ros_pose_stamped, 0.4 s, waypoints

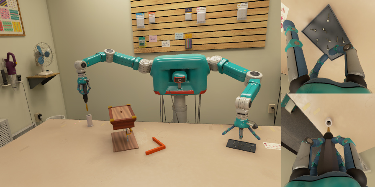R 281 -718 268, 0 0 -100, 10 -100 0, 25, tips 0 -20 122, 20 0 122, 0 19 123, -18 0 122. L 525 342 44, 0 0 -100, 97 -24 0, 7, tips 0 11 110, 93 0 112, 0 -9 111, -95 0 110. Base. Camera 1654 -11 643, -95 -19 -27, -17 98 -7
right_pose: {position: {x: 0.2810, y: -0.7181, z: 0.2685}, orientation: {x: -0.999, y: -0.048, z: 0.002, w: 0.002}}
right_gripper: {position: 0.0250}
right_thumb: {thumb_x: 0.0000, thumb_y: -0.0195, thumb_z: 0.1224}
right_index: {index_x: 0.0202, index_y: 0.0000, index_z: 0.1224}
right_middle: {middle_x: 0.0000, middle_y: 0.0189, middle_z: 0.1233}
right_ring: {ring_x: -0.0183, ring_y: 0.0000, ring_z: 0.1224}
left_pose: {position: {x: 0.5246, y: 0.3424, z: 0.0444}, orientation: {x: 0.786, y: 0.618, z: 0.000, w: 0.000}}
left_gripper: {position: 0.0066}
left_thumb: {thumb_x: 0.0000, thumb_y: 0.0108, thumb_z: 0.1103}
left_index: {index_x: 0.0926, index_y: 0.0000, index_z: 0.1118}
left_middle: {middle_x: 0.0000, middle_y: -0.0092, middle_z: 0.1106}
left_ring: {ring_x: -0.0946, ring_y: 0.0000, ring_z: 0.1099}
base: {forward: 0.0000, left: 0.0000, turn_left: 0.000}

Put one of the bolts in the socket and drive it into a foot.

right_pose: {position: {x: 0.2811, y: -0.7176, z: 0.2699}, orientation: {x: -0.999, y: -0.048, z: 0.002, w: 0.002}}
right_gripper: {position: 0.0101}
right_thumb: {thumb_x: 0.0000, thumb_y: 0.0049, thumb_z: 0.1078}
right_index: {index_x: -0.0133, index_y: 0.0000, index_z: 0.0998}
right_middle: {middle_x: 0.0010, middle_y: -0.0171, middle_z: 0.0973}
right_ring: {ring_x: 0.0137, ring_y: -0.0010, ring_z: 0.1004}
left_pose: {position: {x: 0.5302, y: 0.3461, z: 0.0346}, orientation: {x: 0.783, y: 0.622, z: 0.000, w: 0.000}}
left_gripper: {position: 0.0082}
left_thumb: {thumb_x: 0.0000, thumb_y: 0.0108, thumb_z: 0.1106}
left_index: {index_x: 0.0948, index_y: 0.0000, index_z: 0.1095}
left_middle: {middle_x: 0.0000, middle_y: -0.0111, middle_z: 0.1116}
left_ring: {ring_x: -0.0959, ring_y: 0.0000, ring_z: 0.1088}
